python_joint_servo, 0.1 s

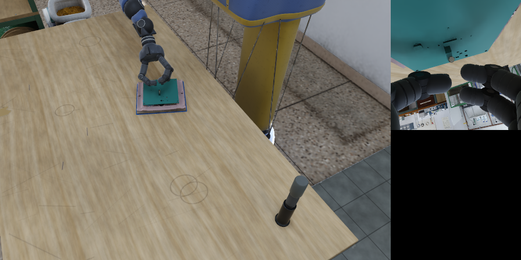R joints 68 42 -109 124 -10 -19 -3, 544 117 845, 17 81 -56, -85 41 33, 10, tips 0 -17 158, 15 15 160, -15 16 160. Torso joints 743. Base. Camera 895 1080 1696, -32 -58 -75, -88 48 1
arm.servo_j([1.192, 0.727, -1.894, 2.173, -0.178, -0.328, -0.050])
arm.gripper.move(0.010)
arm.move_thumb(0.000, -0.017, 0.158)
arm.move_index(0.015, 0.015, 0.160)
arm.move_middle(-0.015, 0.016, 0.160)
torso.move(0.743)
base.move(0.000, 0.000, 0.000)

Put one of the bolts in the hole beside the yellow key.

arm.servo_j([1.047, 0.762, -1.887, 2.188, 0.088, -0.387, -0.220])
arm.gripper.move(0.009)
torso.move(0.744)
